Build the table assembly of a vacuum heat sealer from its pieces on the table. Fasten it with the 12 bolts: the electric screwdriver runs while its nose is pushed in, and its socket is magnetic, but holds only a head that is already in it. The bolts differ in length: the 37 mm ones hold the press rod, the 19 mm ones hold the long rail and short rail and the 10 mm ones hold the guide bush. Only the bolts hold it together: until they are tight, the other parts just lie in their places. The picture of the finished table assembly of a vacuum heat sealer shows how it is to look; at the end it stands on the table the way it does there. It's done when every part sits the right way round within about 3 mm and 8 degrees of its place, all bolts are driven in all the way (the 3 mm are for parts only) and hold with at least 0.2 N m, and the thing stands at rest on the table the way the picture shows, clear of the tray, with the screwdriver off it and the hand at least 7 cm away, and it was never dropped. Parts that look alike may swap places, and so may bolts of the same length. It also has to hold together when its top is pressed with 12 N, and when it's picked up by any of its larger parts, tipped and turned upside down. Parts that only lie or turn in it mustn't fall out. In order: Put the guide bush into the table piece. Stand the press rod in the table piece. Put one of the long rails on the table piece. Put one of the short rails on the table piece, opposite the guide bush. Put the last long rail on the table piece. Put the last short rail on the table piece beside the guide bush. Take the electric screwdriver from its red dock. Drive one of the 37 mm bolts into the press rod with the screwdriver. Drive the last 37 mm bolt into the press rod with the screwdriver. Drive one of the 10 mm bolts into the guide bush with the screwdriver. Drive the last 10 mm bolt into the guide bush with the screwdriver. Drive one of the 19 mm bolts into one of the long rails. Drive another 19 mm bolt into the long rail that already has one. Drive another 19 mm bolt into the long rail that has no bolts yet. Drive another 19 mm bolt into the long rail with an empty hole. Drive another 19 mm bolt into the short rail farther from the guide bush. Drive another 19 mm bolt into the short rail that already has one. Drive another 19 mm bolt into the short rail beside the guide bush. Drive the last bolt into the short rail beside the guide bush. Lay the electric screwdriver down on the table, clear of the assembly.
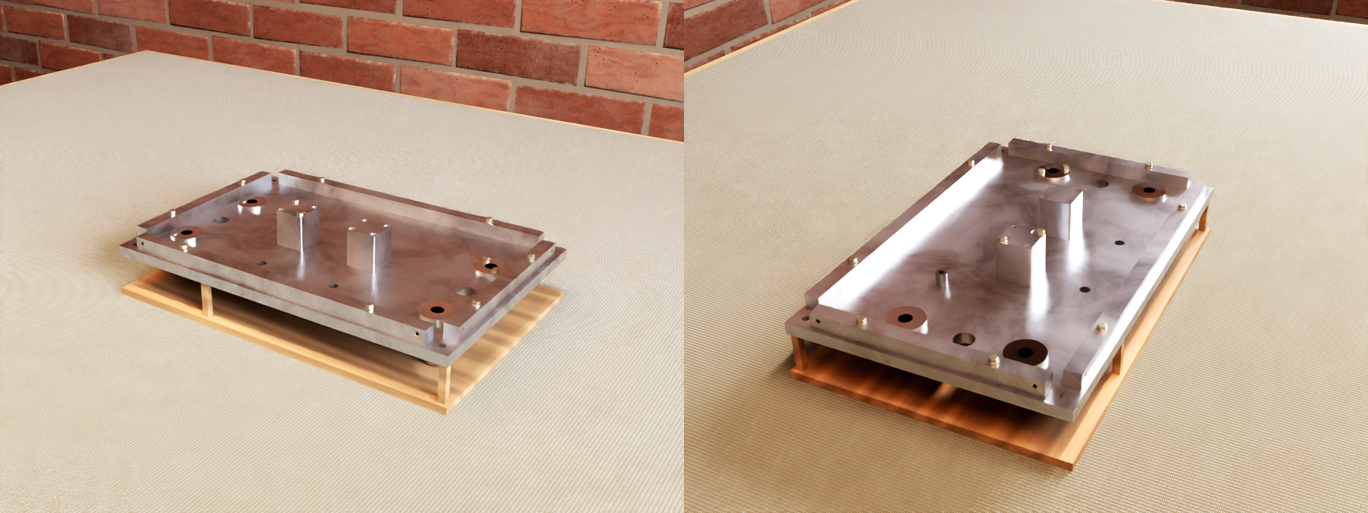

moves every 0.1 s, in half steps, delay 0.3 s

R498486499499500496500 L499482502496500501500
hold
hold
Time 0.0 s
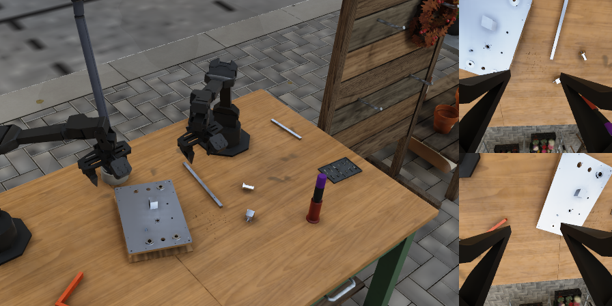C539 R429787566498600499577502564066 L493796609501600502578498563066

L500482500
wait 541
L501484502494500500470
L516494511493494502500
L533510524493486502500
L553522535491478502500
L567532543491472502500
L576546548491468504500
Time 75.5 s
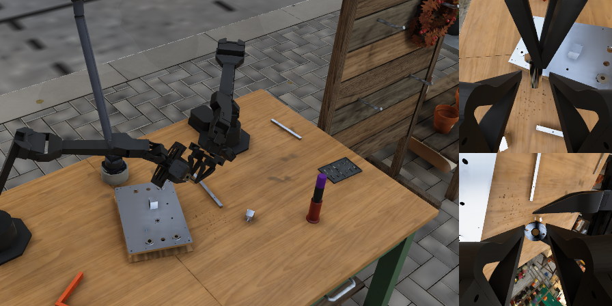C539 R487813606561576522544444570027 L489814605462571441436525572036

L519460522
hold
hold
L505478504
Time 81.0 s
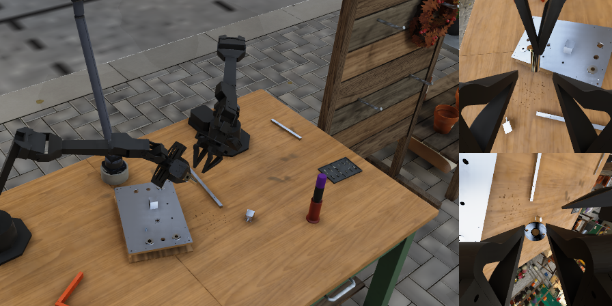C539 R486813606560577521544445571027 L494808611462572441437527573046

R417476531476476518500 L536518497478524473500
R419482532476472520500 L536520497481526472500
R419488532475472522500 L536520497479528471500
R419488532475470522500 L536520495479528471500
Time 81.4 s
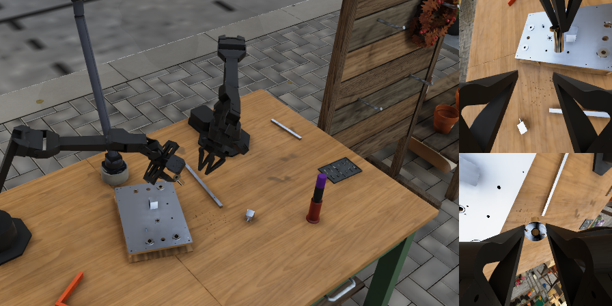C539 R476817610548586517543460581027 L498810611463571440452541577046

R417488531475470522500 L538520496479528471500
R417494531475470522500 L536520497479526471500
R419502530477470523500 L535522499479526471500
R422512528477470523500 L535520499479526469500
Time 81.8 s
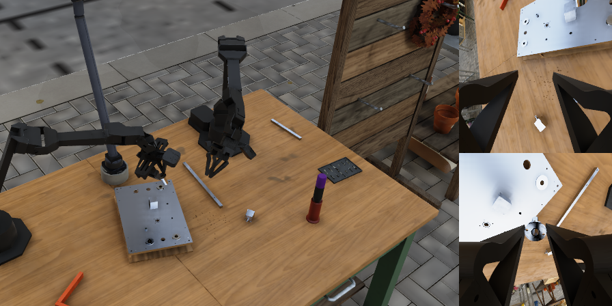C539 R462822615529595509533481593027 L504815611465570438477558578046

R426522529479470523500 L538522498479526469500
R435530526480474519500 L540520498481528470500
R444536522485478519500 L540520498481528470500
R460536518489482511500 L542520499481526470500
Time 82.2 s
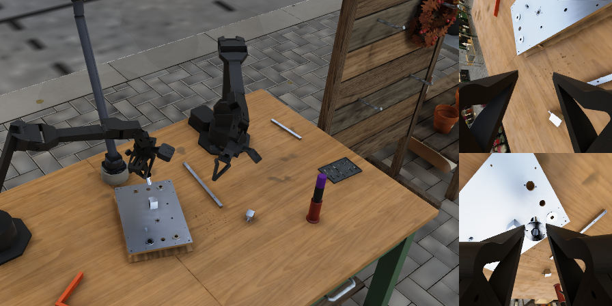C539 R449826619514599499520498598027 L509820611466569436501568574046

R476528512494488507500 L539522500481526470500
R487518509497492503500 L537522500481526470500
R496508507 L537520500482526468500
L535520501482526468500
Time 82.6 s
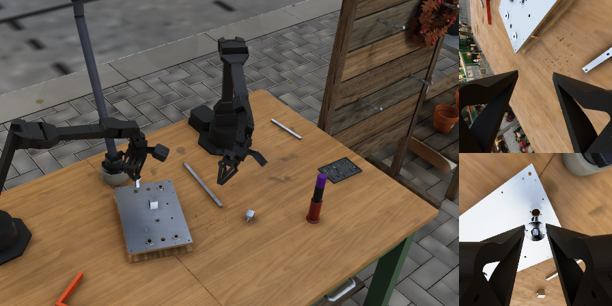C539 R442832621505600493510506599027 L514823611467569436522572566046

R501496504 L537518502482526468500
L537518502482526468500
L537518502482526468500
L537520502482526468500
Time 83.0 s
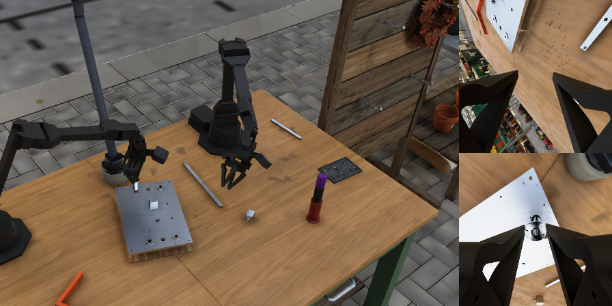C539 R441835622504600492508508599027 L519828612469569434546571553046

L537520502482526468500
L539520502482526468500
L538520504484524469500
L536522504484524467500
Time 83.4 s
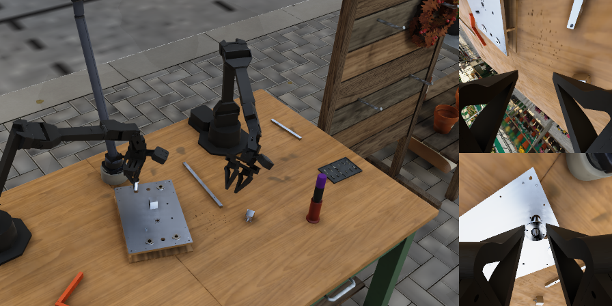C539 R441835622504600492508508599027 L524831613471568433566565537046

L534522505484526467500
L534522503484526467500
L536524504484526467500
L537524502484526469500
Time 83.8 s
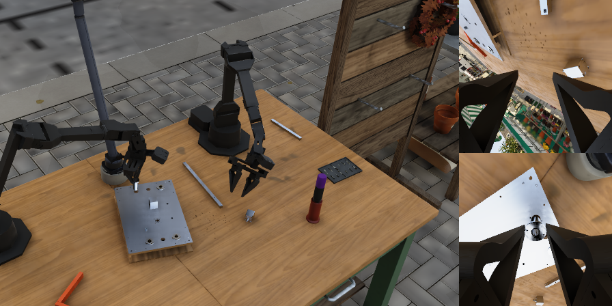C539 R441835622504600492508508599027 L530836613473567431582553520046

R501490504501498496500 L533524501484526469500
L533524501484526469500
L531522502484524467500
L531522502486524467500
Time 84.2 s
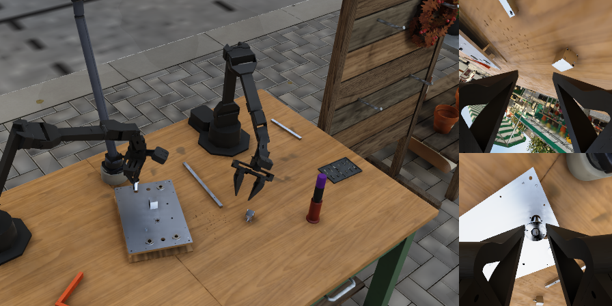C539 R441835622504600492508508599027 L534840614475567430593537501046

L528520504486522469500
L528518504487520472500
L526514503488518474500
L522510502491514479500
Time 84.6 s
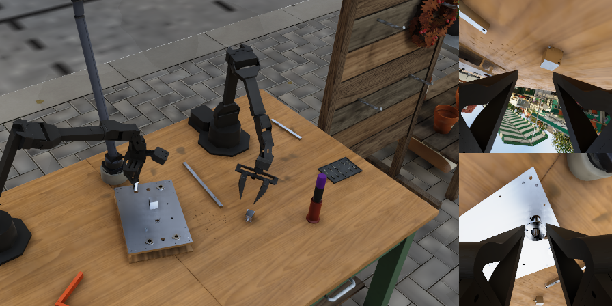C539 R441836622504600492508508599027 L539845615476566429597518484046

L518508501492512483500
hold
L511500499495504495500
L509496498497502497500
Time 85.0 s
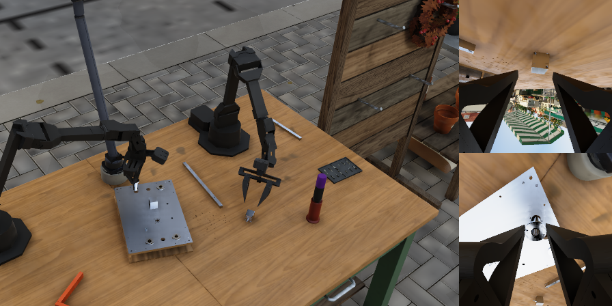C539 R441836622504600492508508599027 L542848615478566428596503473046

hold
hold
L505494497
hold
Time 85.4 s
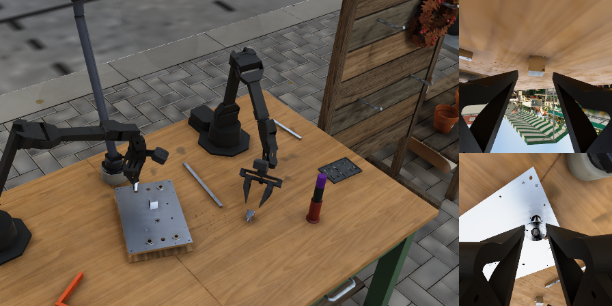C539 R441836622504600492508508599027 L543849616478566428596499471046

hold
L505492497
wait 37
R501488504 L502494492
R500494506 L499502479
R500498506 L495510465
R502500507 L490510454495502496500
R502500507 L488506451
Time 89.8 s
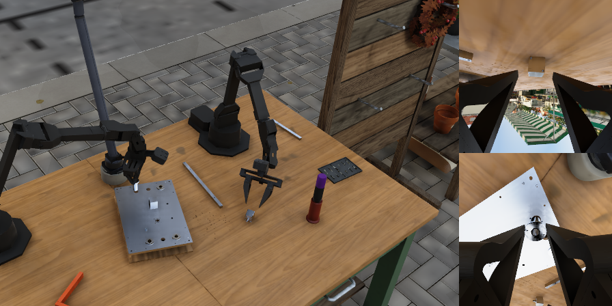C539 R441836622504600492508508599027 L543849616478566428596499470046

R502500507 L491504456
R502500507 L495502465
R501498504501500498500 L499498473
R501496504 L499494479
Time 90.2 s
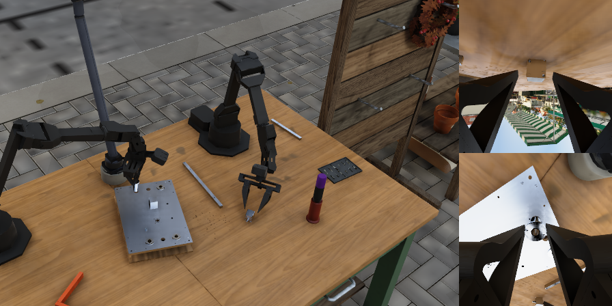C539 R441837622504600492508508599027 L542852612478566428595499470046

hold
hold
L502486486
R501492504 L502486486495502496460
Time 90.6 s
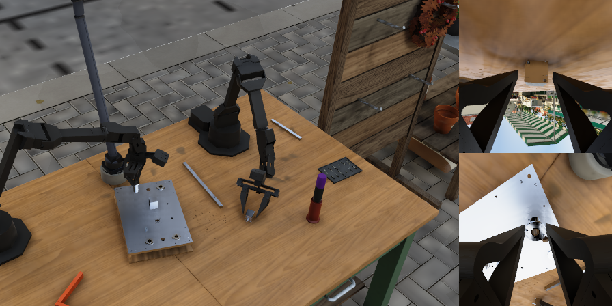C539 R441838622504600492507508599027 L541855609478566428595499470046

L502486486495502496460
L501486488495502496460
L501486488496502499465
hold
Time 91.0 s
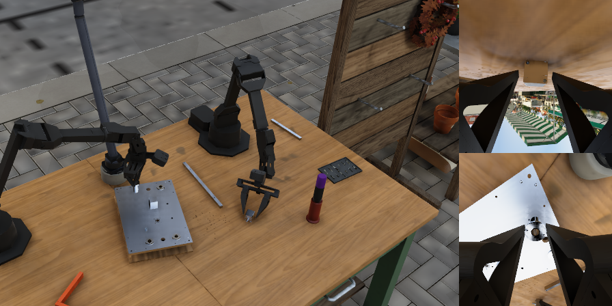C539 R441838622504600492507508599027 L541855609478566428596499470040

hold
hold
hold
hold
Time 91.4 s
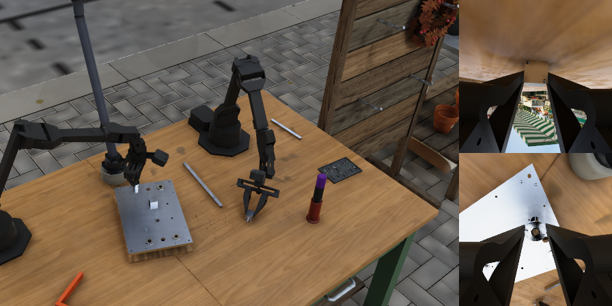C539 R441838622504600492507508599027 L541855608478566428595498470026

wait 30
R505486505
R509482505502502494500
R511480505
R513480506
R516480502
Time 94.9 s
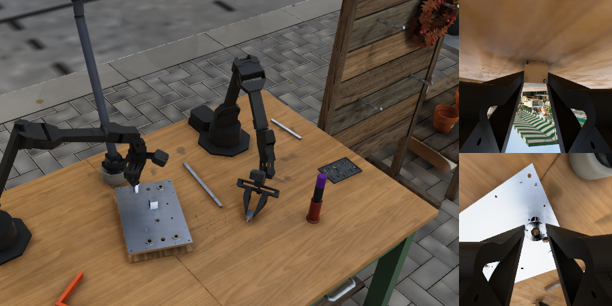C539 R441839622504600492507508599027 L541855608478566428595498470026

R517480498
hold
R516480496
hold
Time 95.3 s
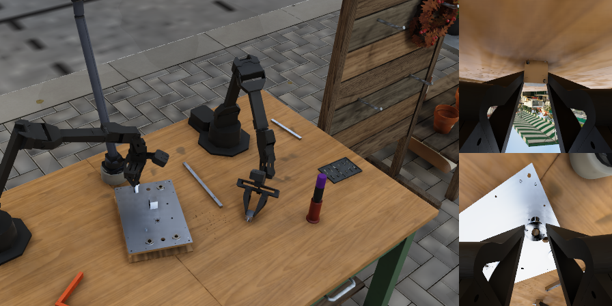C539 R442839622504600491508508599027 L541855608478566428595498470026

hold
hold
hold
hold
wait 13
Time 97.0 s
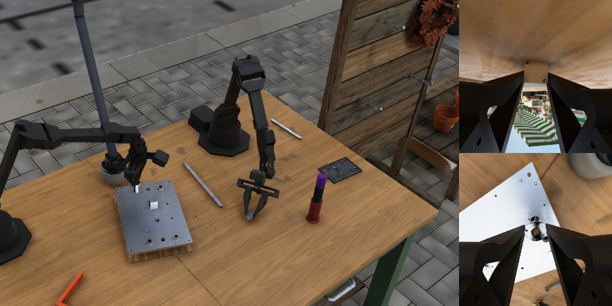C539 R442839622504600491508508599027 L541855608478566428595498469026

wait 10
R511478497
R507478498504500493500
R507484498504500495500
R505494497503500497500
R505494497
R505494497
hold
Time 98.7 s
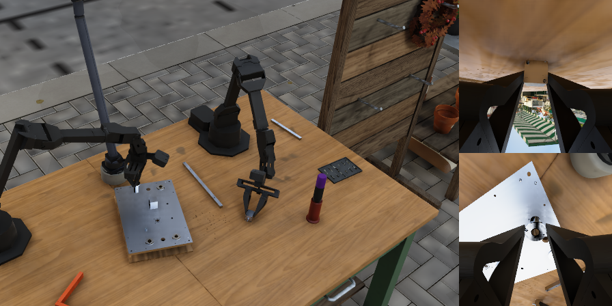C539 R442839622504600492508508599027 L541855608478566428595498469026

hold
hold
hold
hold
hold
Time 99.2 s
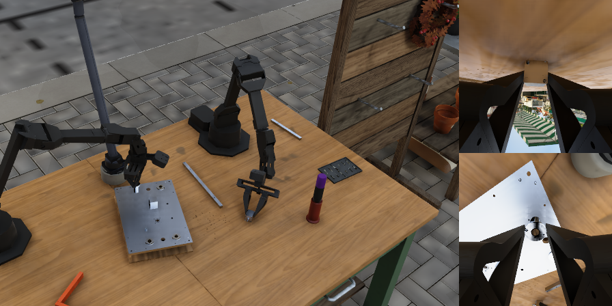C539 R442840622504600492508508599027 L541855608478566428595498469026

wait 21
R506486500
R505476505502500492500
R504476507503500490500
R504488509502500492500
R502496507502500494500
R502494507
hold
hold
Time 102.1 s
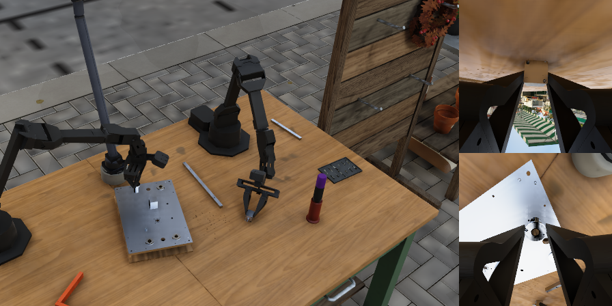C539 R442841622505600491508508599027 L541855608478566428595498469026

hold
hold
hold
hold
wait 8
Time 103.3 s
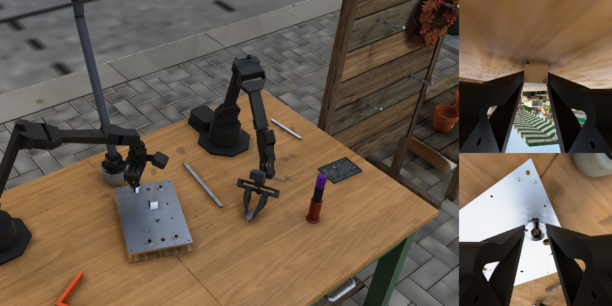C539 R442841622505599491508508599027 L541855608478566428595498469026

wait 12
R504484507
R504476507505498491500
R504480507
R502494507502498492500
R502500507502498494500
R505502505
R505504505
R505506505
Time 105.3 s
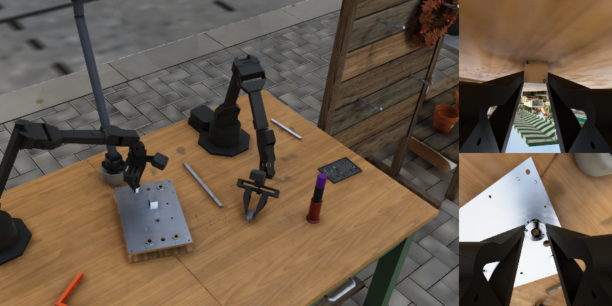C539 R442843622506599492508508599027 L541855608478566428595498469026

R503506505
R503504505
R503502505
hold
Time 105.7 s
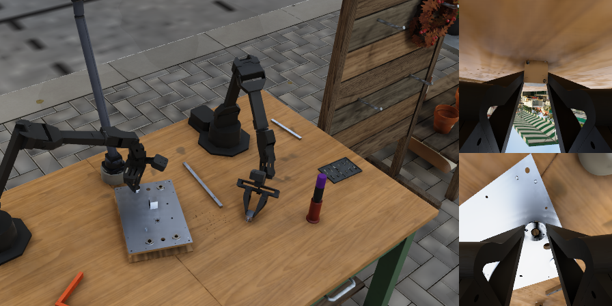C539 R442845622507599492507508599027 L541855608478566428595498469026

hold
hold
R503492505501500498500
hold
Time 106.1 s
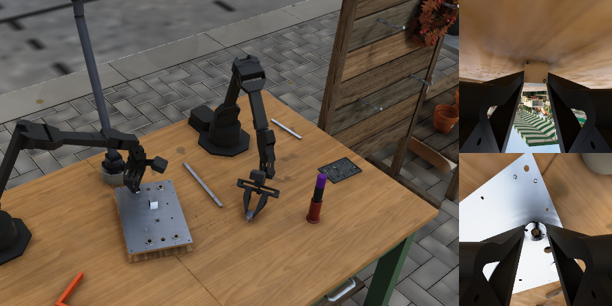C539 R442847622507599492507508599027 L541855608478566428595498469026

hold
hold
hold
hold
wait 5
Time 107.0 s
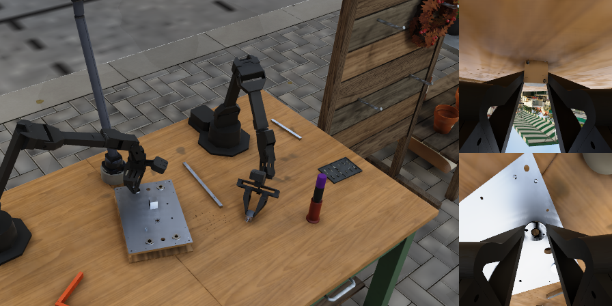C539 R442847622507599492507508599027 L541855608478566428595498469026

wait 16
R505490505502500499515
R505488505501500496512
hold
hold
hold
R505474505
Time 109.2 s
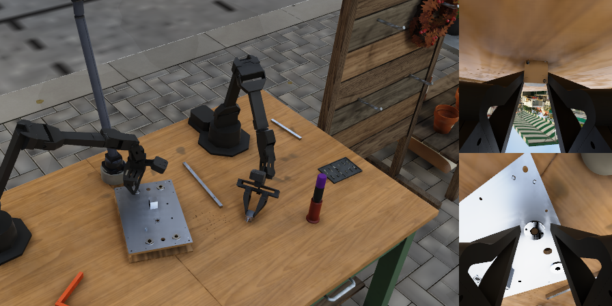C539 R442847623507599492507508599039 L541855608478566428595498469026

R507454506504500495500
R509436506504500493500
R514418510506500487500
R516416511
R514424510
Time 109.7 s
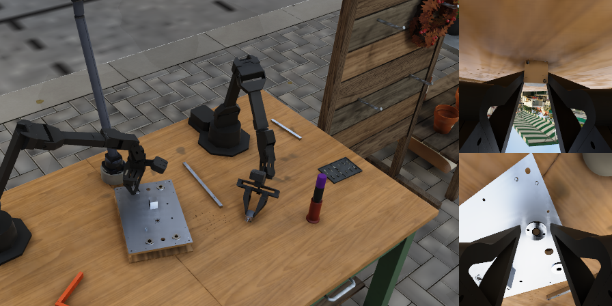C539 R441846622505599490507509599039 L541855608478566428595498469026

hold
hold
hold
hold
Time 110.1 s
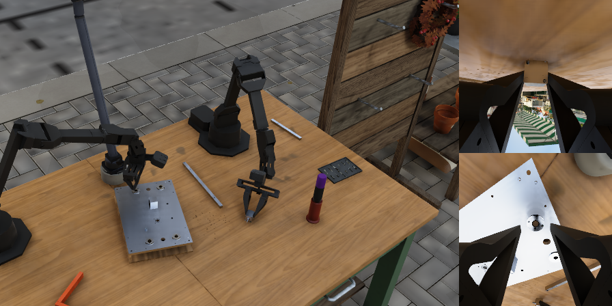C539 R442841622507599491508508599039 L541855608478566428595498469026

hold
hold
hold
hold
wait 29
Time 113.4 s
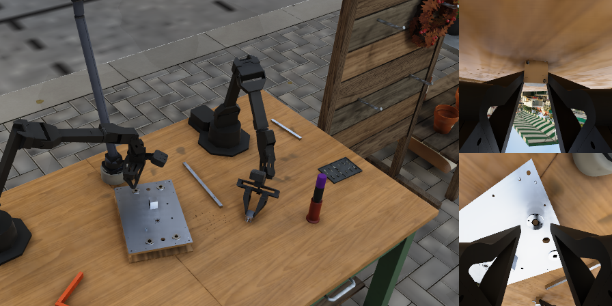C539 R442840622507599491508508599039 L541855608478566428595498469026

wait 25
R505458504 L501480490
R497448487504496493500 L499458489496498501500
R488440468505490495500 L494434486495496505500
R475444441504486499500 L484412481495494509500
R464456418504482501500 L476402475496492514500
R455468399504480501500 L466410472499490520500
